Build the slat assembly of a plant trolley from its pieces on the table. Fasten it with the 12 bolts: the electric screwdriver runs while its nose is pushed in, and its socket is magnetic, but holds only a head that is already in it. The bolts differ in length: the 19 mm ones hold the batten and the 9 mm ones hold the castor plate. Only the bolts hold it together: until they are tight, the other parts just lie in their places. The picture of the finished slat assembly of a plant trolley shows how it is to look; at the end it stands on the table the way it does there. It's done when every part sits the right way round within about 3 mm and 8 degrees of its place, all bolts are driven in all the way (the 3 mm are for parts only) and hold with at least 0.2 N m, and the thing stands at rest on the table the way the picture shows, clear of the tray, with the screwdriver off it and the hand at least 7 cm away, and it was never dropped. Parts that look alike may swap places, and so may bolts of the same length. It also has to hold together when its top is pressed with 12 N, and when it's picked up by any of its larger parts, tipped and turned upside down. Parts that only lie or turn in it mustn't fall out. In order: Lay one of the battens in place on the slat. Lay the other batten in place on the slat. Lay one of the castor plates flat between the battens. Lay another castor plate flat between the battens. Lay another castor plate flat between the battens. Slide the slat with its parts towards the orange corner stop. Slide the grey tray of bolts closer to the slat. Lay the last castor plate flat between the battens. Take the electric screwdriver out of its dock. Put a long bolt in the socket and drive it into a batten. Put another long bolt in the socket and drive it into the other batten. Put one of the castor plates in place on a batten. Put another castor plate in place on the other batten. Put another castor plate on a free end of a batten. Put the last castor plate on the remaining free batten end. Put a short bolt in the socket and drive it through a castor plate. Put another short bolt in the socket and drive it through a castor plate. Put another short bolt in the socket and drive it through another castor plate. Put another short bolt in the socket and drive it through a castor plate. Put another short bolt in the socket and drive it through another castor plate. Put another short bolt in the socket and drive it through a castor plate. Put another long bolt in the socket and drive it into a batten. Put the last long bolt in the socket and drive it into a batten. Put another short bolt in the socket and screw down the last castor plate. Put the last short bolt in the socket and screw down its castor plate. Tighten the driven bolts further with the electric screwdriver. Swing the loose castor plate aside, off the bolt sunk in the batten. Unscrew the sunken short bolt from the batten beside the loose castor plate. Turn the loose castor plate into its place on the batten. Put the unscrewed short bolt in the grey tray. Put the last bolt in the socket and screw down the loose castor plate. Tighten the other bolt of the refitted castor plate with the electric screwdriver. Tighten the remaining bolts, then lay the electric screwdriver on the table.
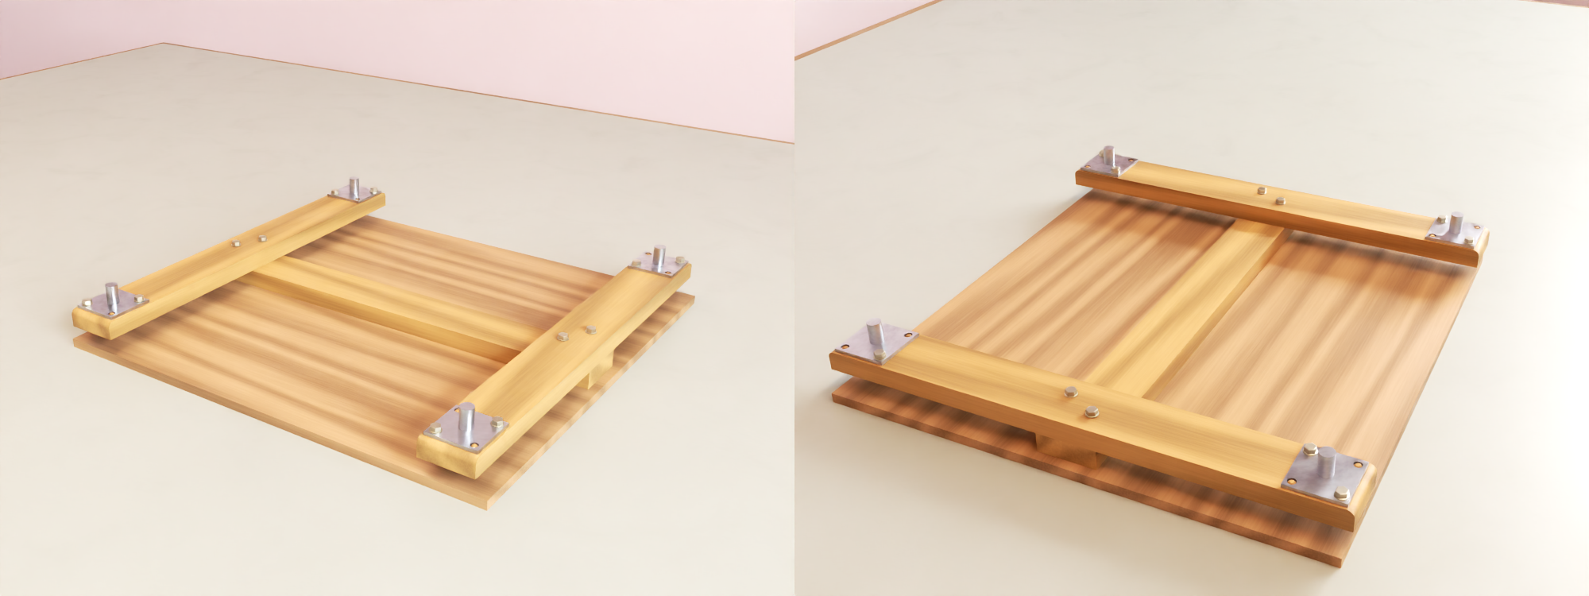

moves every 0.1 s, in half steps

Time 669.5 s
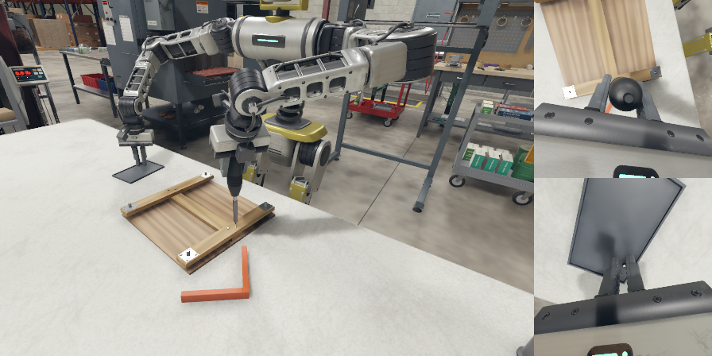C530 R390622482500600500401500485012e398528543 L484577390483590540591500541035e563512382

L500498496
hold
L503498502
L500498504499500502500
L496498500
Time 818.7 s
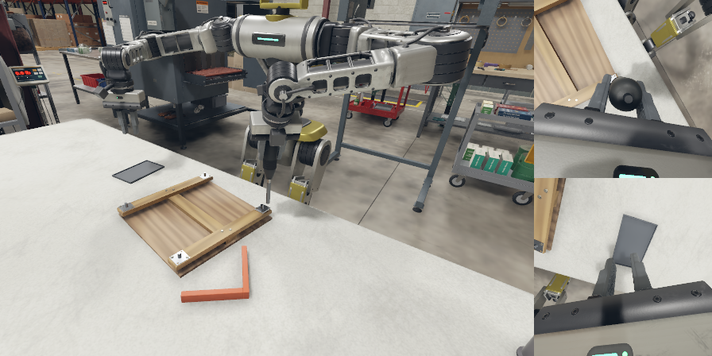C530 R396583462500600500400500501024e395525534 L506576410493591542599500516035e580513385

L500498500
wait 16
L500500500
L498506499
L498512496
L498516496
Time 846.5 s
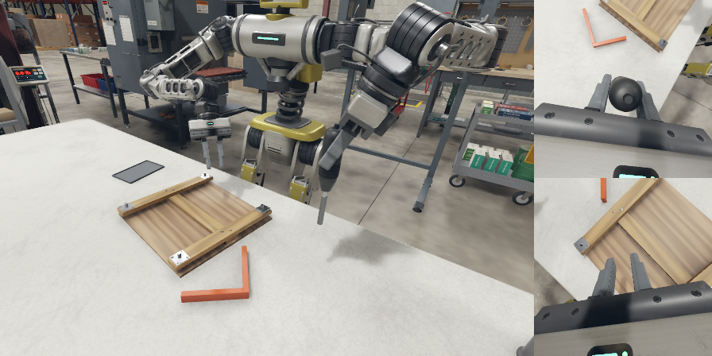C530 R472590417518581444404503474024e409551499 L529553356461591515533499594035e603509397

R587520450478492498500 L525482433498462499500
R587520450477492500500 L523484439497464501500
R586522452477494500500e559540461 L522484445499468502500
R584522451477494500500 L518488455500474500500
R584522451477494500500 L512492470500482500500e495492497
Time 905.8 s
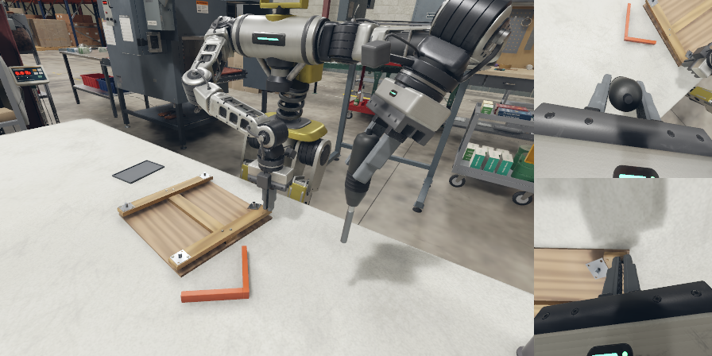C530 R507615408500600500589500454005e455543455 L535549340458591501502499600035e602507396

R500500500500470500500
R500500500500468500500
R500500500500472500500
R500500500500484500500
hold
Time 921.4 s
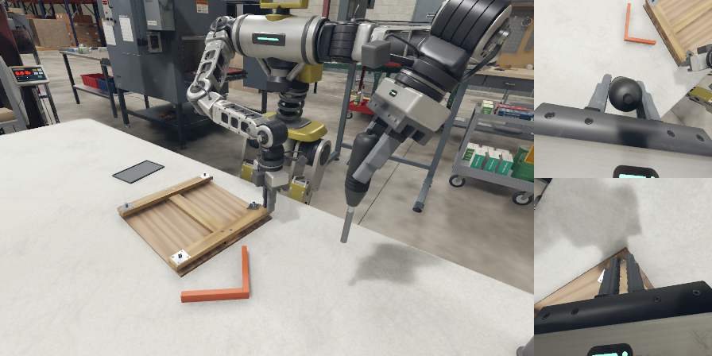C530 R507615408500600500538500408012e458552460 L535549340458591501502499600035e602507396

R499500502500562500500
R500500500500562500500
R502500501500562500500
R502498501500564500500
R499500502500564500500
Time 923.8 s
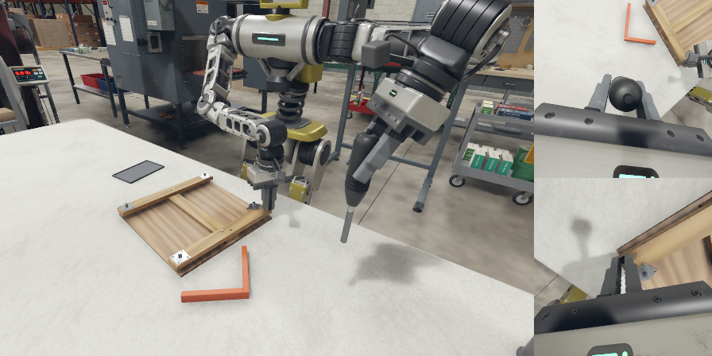C530 R507615408501600500411501455007e463560466 L535549340458591501502499600035e602507396

R500500500500500500497
hold
hold
hold
hold
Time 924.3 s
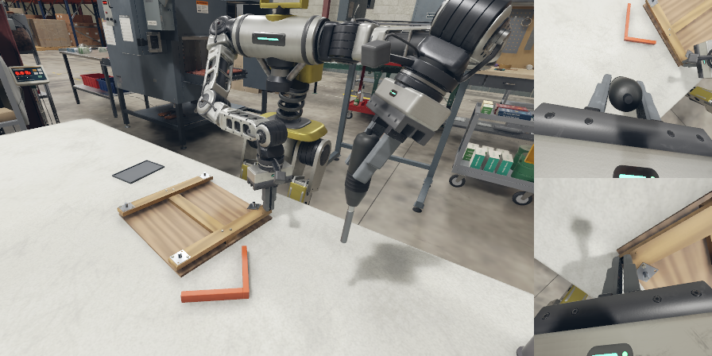C530 R507615408501600500411501455005e463560466 L535549340458591501502499600035e602507396

hold
hold
hold
hold
hold
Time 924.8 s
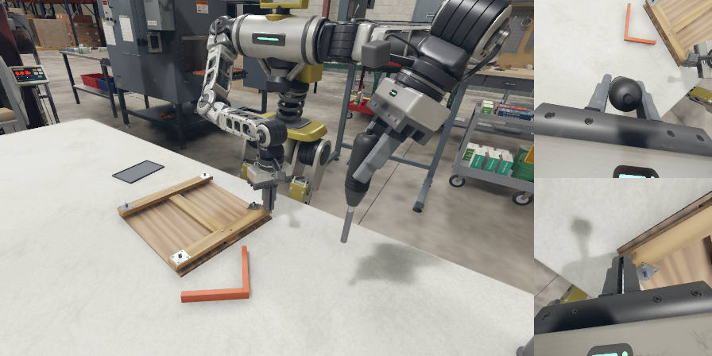C530 R507615408501600500411501455005e463560466 L535549340458591501502499600035e602507396

hold
hold
hold
hold
hold
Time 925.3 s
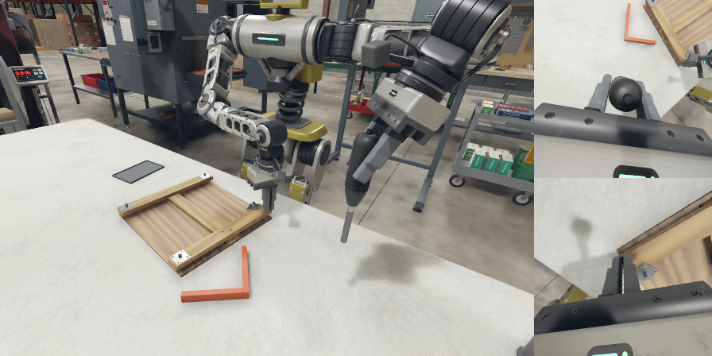C530 R507615408501600500411501455005e463560466 L535549340458591501502499600035e602507396

hold
hold
hold
hold
hold
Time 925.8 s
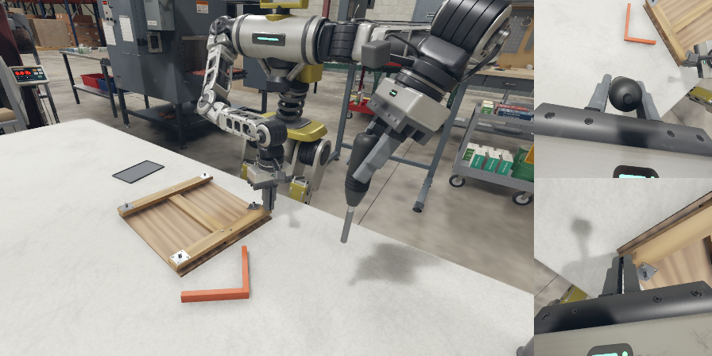C530 R507615408501600500411501455005e463560466 L535549340458591501502499600035e602507396

hold
hold
hold
hold
R500500500500488500500
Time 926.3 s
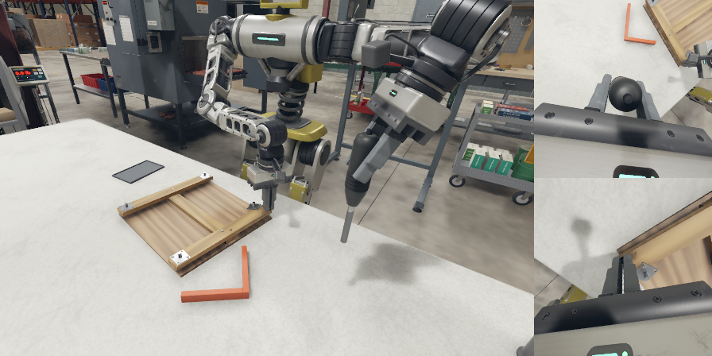C530 R507615408501600500411501454005e463560466 L535549340458591501502499600035e602507396

R500500500500458500500
R500500500500432500500
R500500500499420502500
R500500500500418500500
R500500500500418500500
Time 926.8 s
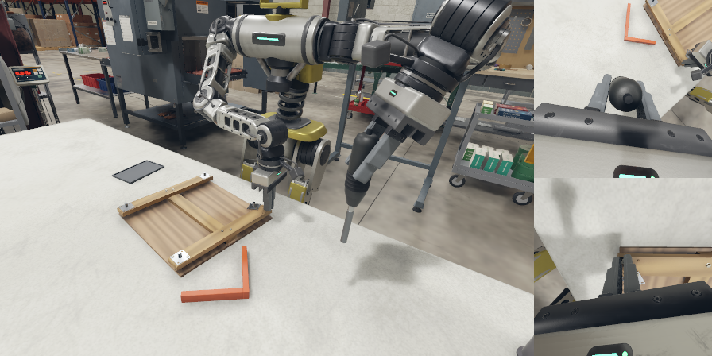C530 R507615408501600500456501410005e461558464 L535549340458591501502499600035e602507396

R500500500500418500500
R500500500498420499500
R500500500498420499500
R500500500500418500500
R500500500500418500500
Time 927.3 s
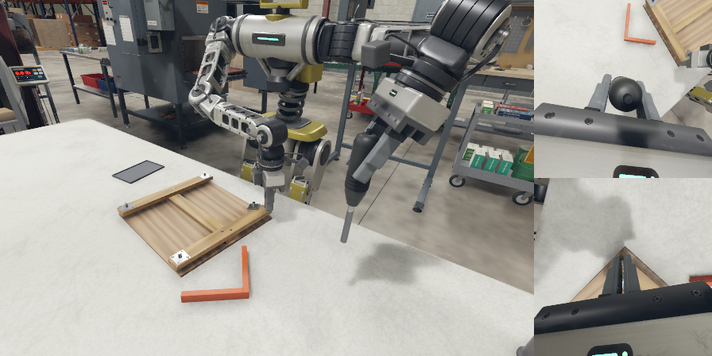C530 R507615408501600500522500402005e458554461 L535549340458591501502499600035e602507396

R500500500500420500500
R500500500500420500500
R500500500500418500500
R500500500498418499500
R500500500498418499500
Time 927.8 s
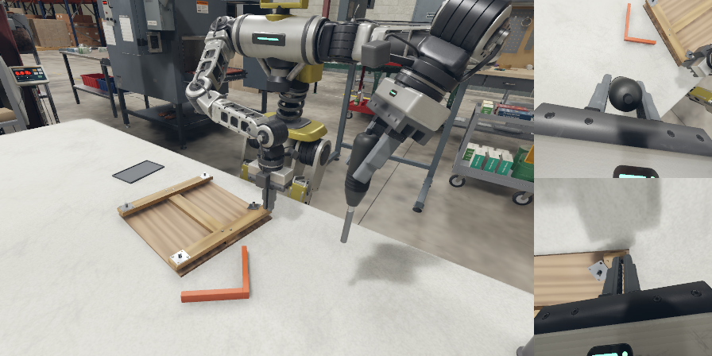C530 R507615408500600500586500450005e457550459 L535549340458591501502499600035e602507396

R500500500500418500500
R500500500500420500500
R500500500500420500500
R500500500500418500500
R500500500498418499500
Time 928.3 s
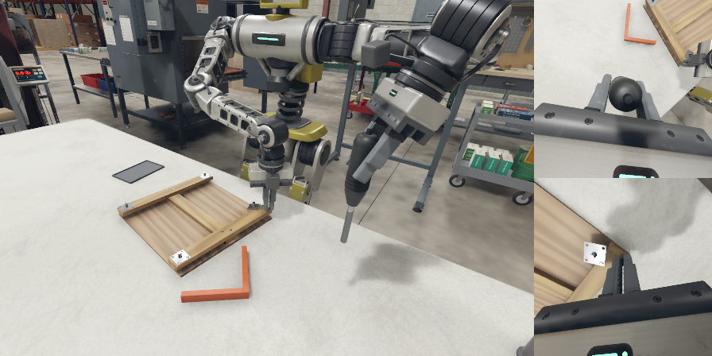C530 R507614408500600501598500522005e456547457 L535549340458591501502499600035e602507396

R500500500498432499500
R500500500500462500500
hold
hold
hold
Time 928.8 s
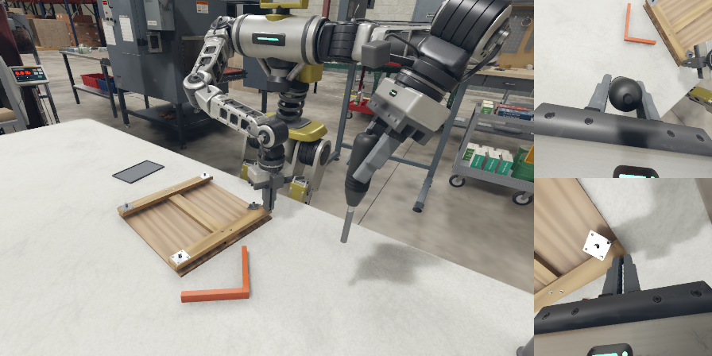C530 R507614408500600500589500545005e456546457 L535549340458591501502499600035e602507396

R500500500500500500514
R500500500500500500507
hold
hold
hold
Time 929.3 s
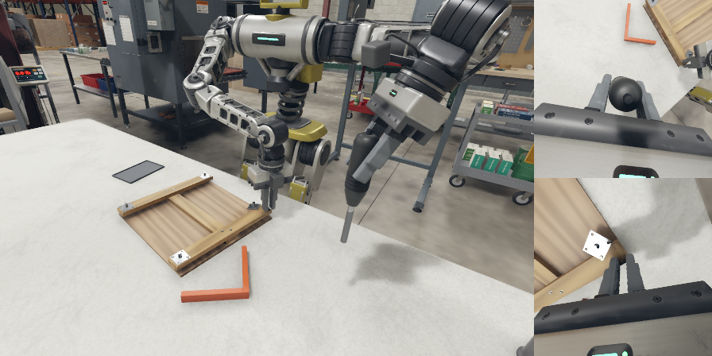C530 R507615408500600500589500545012e456546457 L535549340458591501502499600035e602507396

hold
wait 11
R500500500500506500500
R500500500500528500500
R500500500500550500500
R499500502500562500500
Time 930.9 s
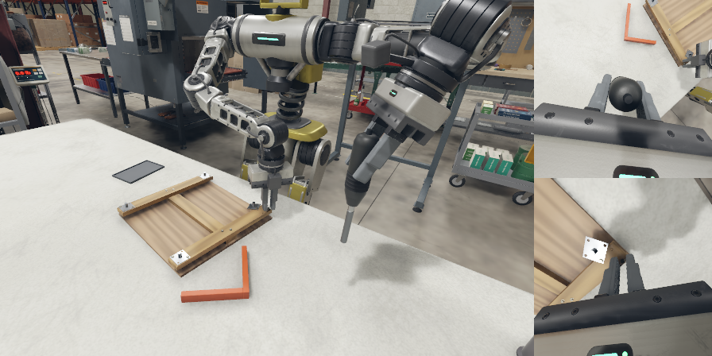C530 R507615408500600500598500521012e456547457 L535549340458591501502499600035e602507396

R499500502500564500500
R502500501500562500500
R502500501500562500500
R502500501500562500500
R498500499499564502500
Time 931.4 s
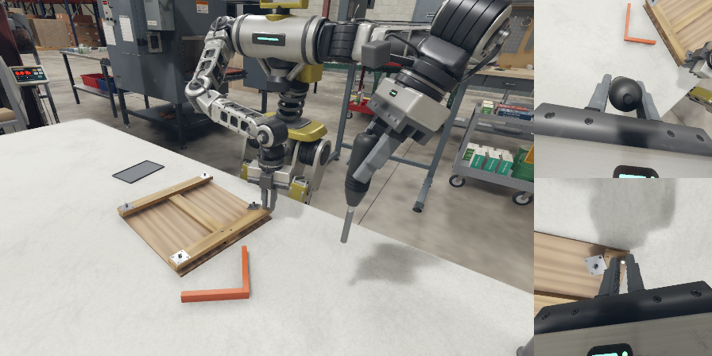C530 R507615408500600500593500464012e456550459 L535549340458591501502499600035e602507396

R500500500500564500500
R500498500500562500500
R499500502502562501500
R499500502502562501500
R500500500500564500500
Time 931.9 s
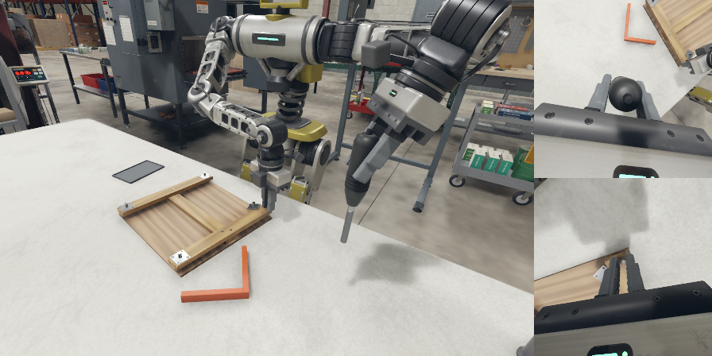C530 R507614408500600501558500419012e458553461 L535549340458591501502499600035e602507396

R500500500500564500500
R500500500500562500500
R502500501500562500500
R502500501499562502500
R500500500499562502500
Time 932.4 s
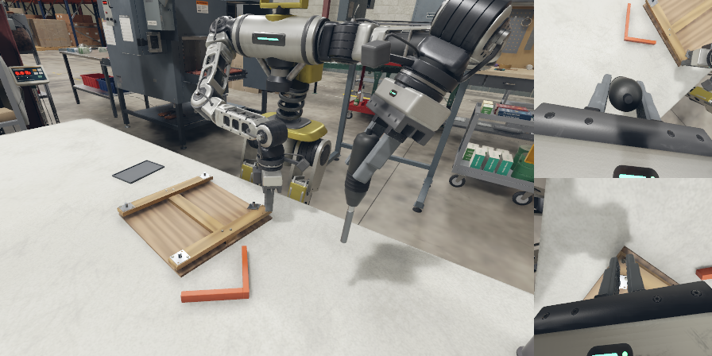C530 R507614408500600500504500400012e460556463 L535549340458591501502499600035e602507396

R500500500500564500500
R500500500500564500500
R500500500500562500500
R500500500500562500500
R500500500500564500500
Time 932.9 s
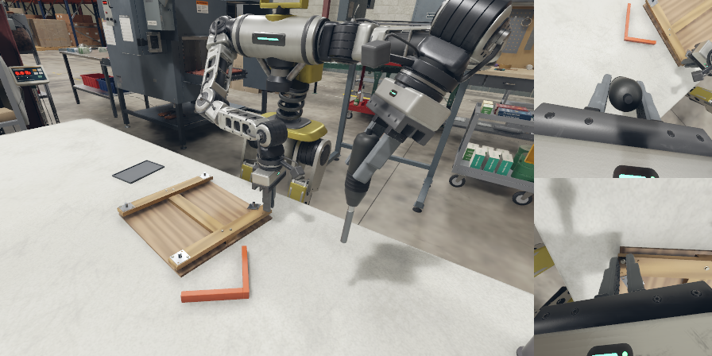C530 R507615408501600500448500414012e462559465 L535549340458591501502499600035e602507396

R500500500500564500500
R500500500500562500500
R500500500500562500500
R500500500500556500500
R500498500500534500500
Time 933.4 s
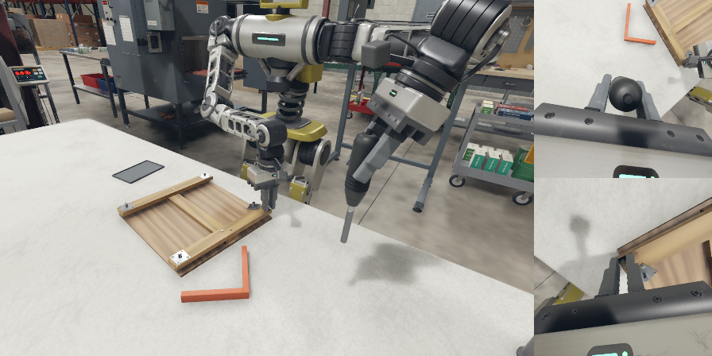C530 R507614408501600500412501453012e465562467 L535549340458591501502499600035e602507396

R500498500500512500500
hold
hold
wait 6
R500500500500500500496
hold
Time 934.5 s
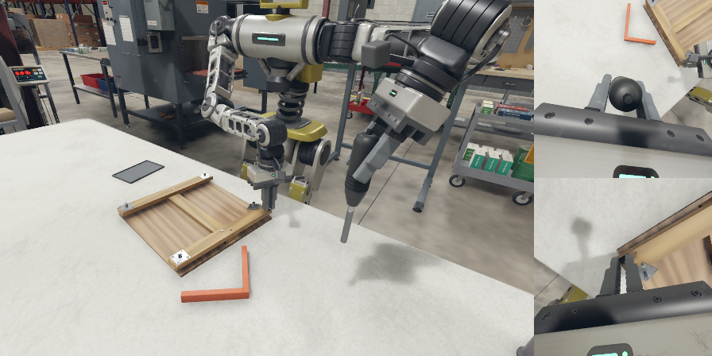C530 R507614408501600500411501455006e466563468 L535549340458591501502499600035e602507396

R500500500500500500497
hold
hold
R499500502500500500504
hold
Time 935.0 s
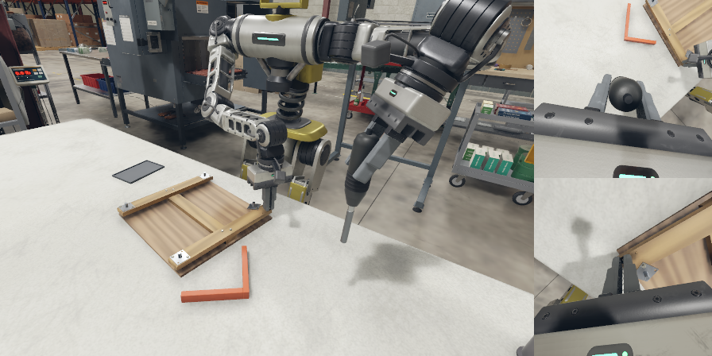C530 R507614408501600500411501455005e465563468 L535549340458591501502499600035e602507396

hold
hold
hold
hold
hold
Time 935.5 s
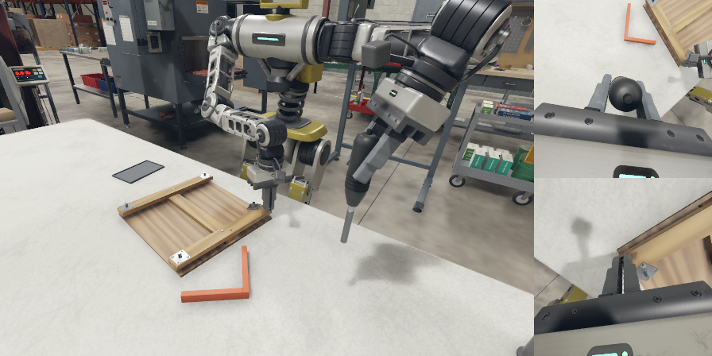C530 R507614408501600499411501455005e465563468 L535549340458591501502499600035e602507396

R500500500
hold
hold
hold
hold
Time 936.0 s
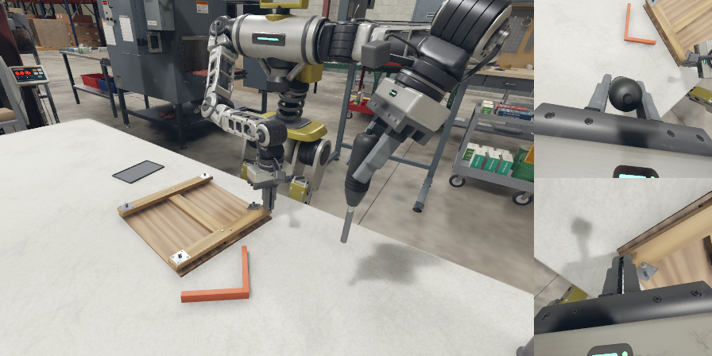C530 R507614408501600500411501455005e466563468 L535549340458591501502499600035e602507396

hold
hold
hold
hold
hold
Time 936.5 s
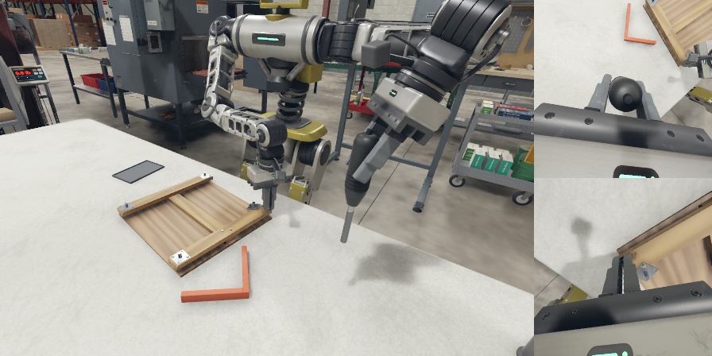C530 R507614408501600500411501455005e466563468 L535549340458591501502499600035e602507396

hold
hold
hold
hold
R500500500500496500500
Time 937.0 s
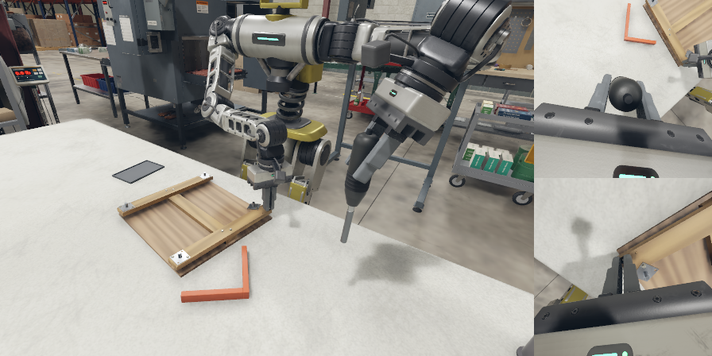C530 R507614408501600500411501455005e466563468 L535549340458591501502499600035e602507396

R500500500500470500500
R500500500500440500500
R500500500500424500500
R502500501500418500500
R502500501500418500500
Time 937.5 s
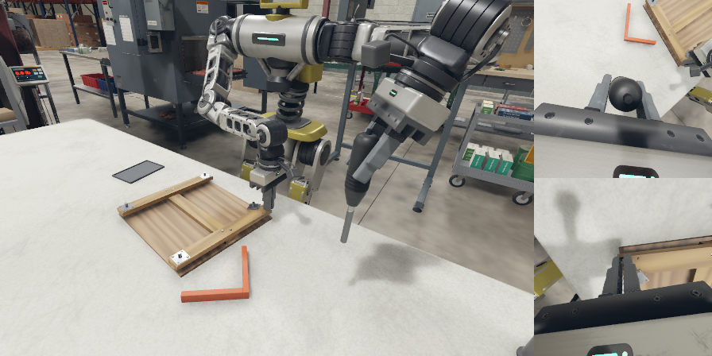C530 R507614408501600500445501417005e463560465 L535549340458591501502499600035e602507396

R500500500500420500500
R499500502498420499500
R499500502498418499500
R499500502500418500500
R500500500502418501500
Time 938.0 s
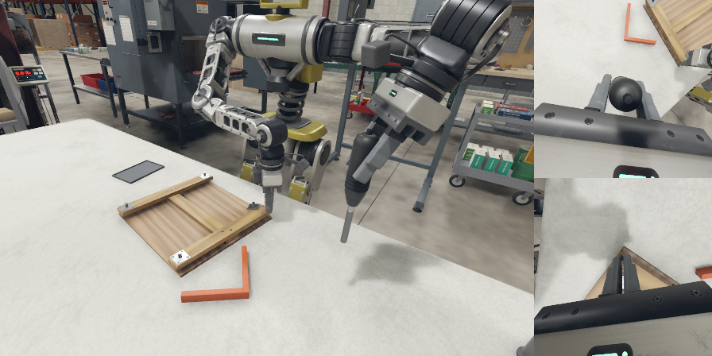C530 R507614408501600500516500401005e460556463 L535549340458591501502499600035e602507396

R499500502500420500500
R502500501500420500500
R500500500500418500500
R500500500500418500500
R499500502500420500500
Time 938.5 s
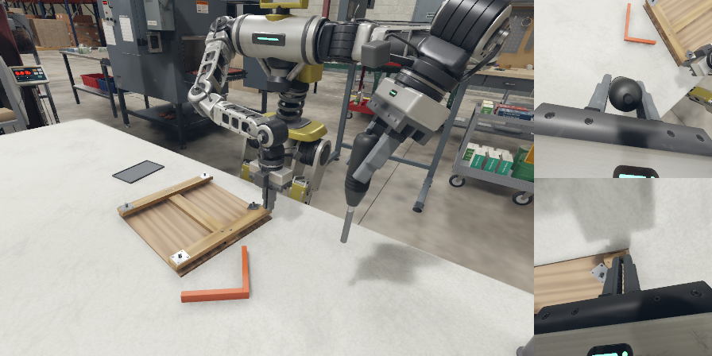C530 R507614408500600501579500439005e458553460 L535549340458591501502499600035e602507396

R499500502500420500500
R500500500501418498500
R500500500501418498500
R499500502500418500500
R499500502498418499500
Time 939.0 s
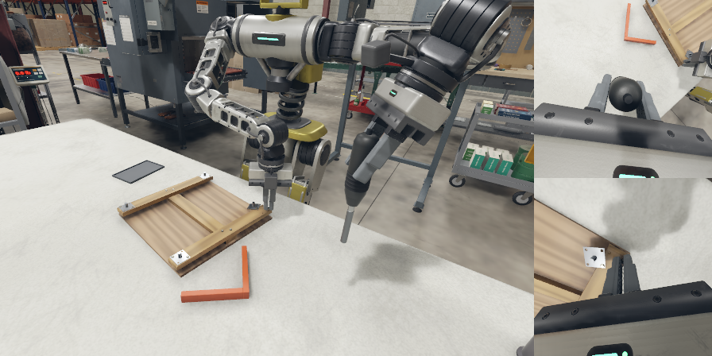C530 R507614408500600501600500509005e457549458 L535549340458591501502499600035e602507396

R499500502500422500500
R500500500500450500500
R502500501500480500500
hold
hold
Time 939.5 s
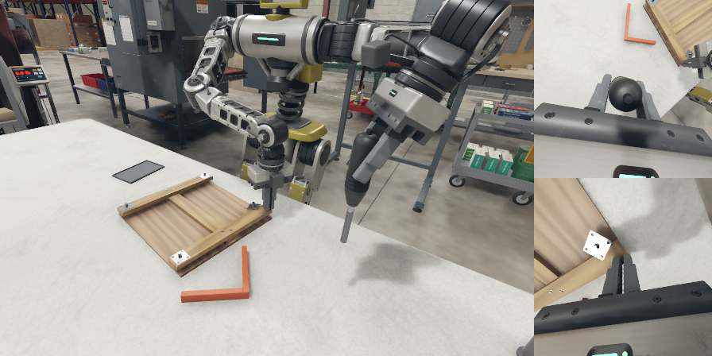C530 R507614408500600500589500545005e456547458 L535549340458591501502499600035e602507396

R500500500500500500514
R500500500500500500507
hold
hold
hold
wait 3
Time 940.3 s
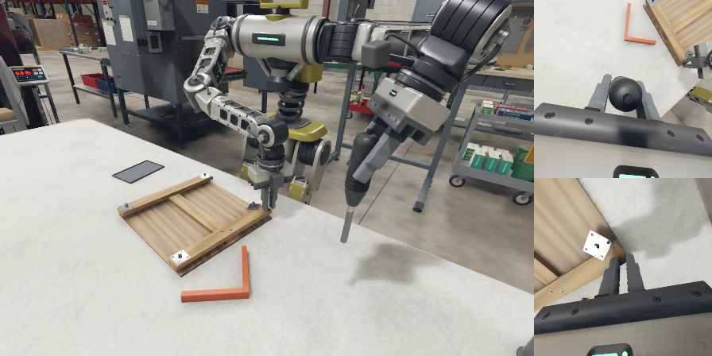C530 R507614408500600500589500545012e456548458 L535549340458591501502499600035e602507396

hold
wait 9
R500500500500518500500
R500500500500544500500
R500500500500560500500
R499500502500562500500
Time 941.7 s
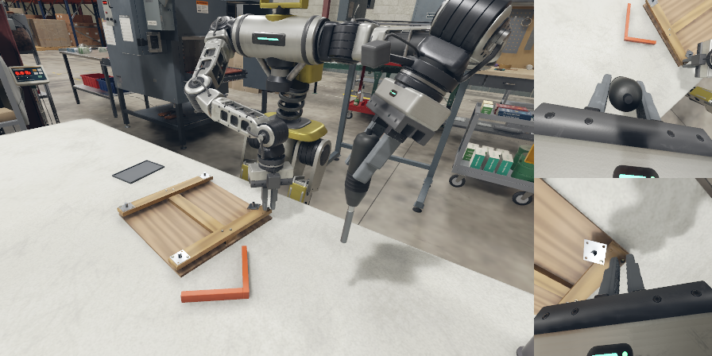C530 R507614408500600500599500515012e456549458 L535549340458591501502499600035e602507396

R499500502500562500500
R500500500500562500500
R502500501500564500500
R502500501500564500500
R500500500500562500500
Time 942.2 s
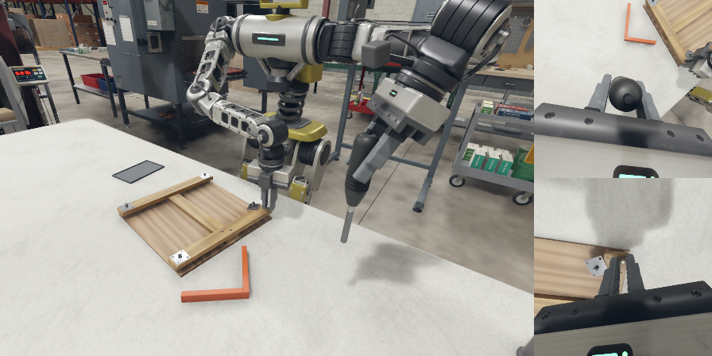C530 R507614408500600500591500458012e457552460 L535549340458591501502499600035e602507396

R500500500502562501500
R500498500500564500500
R502500501499564502500
R500500500499562502500
R500500500500562500500
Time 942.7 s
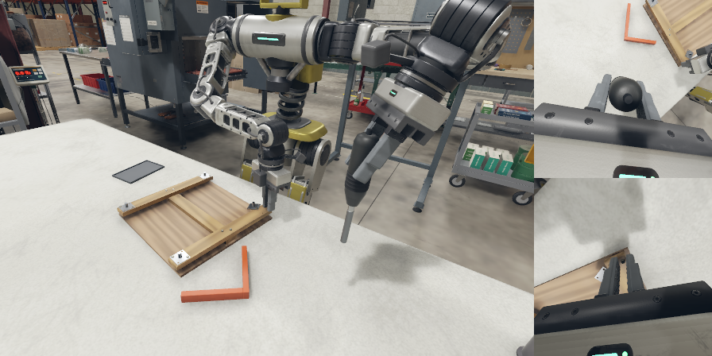C530 R507614408500600500553500415012e459555462 L535549340458591501502499600035e602507396

R500500500500562500500
R500500500500562500500
R500500500500564500500
R499500502500564500500
R501500503500562500500
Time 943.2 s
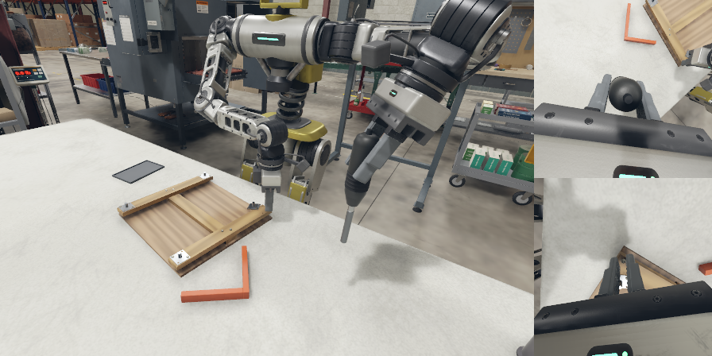C530 R507614408500600500497500400012e461558464 L535549340458591501502499600035e602507396

R500500500500562500500
R500500500500562500500
R500500500502564501500
R502500501500564500500
R500500500500562500500
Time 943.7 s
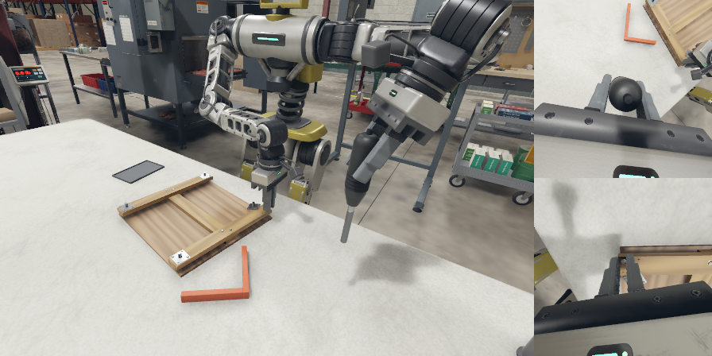C530 R507614408501600500443501418012e464561466 L535549340458591501502499600035e602507396

R500500500500562500500
R500500500500562500500
R500500500500562500500
R500500500500544500500
R500500500500520500500
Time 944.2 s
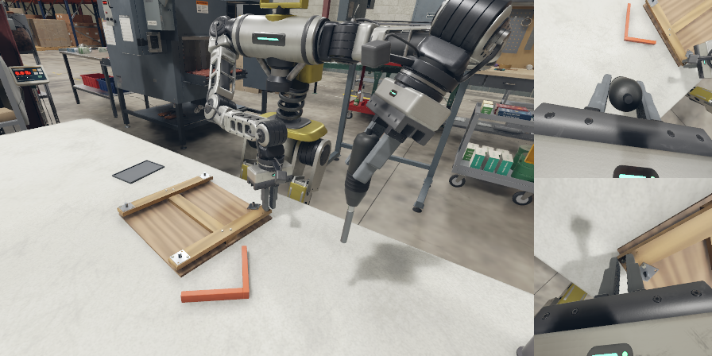C530 R507614408501600500411501454012e468564469 L535549340458591501502499600035e602507396

hold
hold
hold
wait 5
R499500502500500500497
R499500502500500500497
